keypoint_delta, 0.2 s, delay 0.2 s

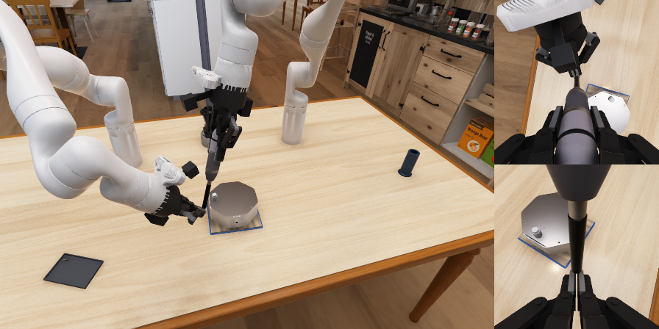R -111 522 492, 48 76 43, 67 -1 -74, 2. L -59 368 539, -21 96 -19, -46 8 88, 32. Camera 1438, 1 61 79, 100 -2 0

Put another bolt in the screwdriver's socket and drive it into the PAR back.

R499499500504498497498498503 L500502501492494480511506520
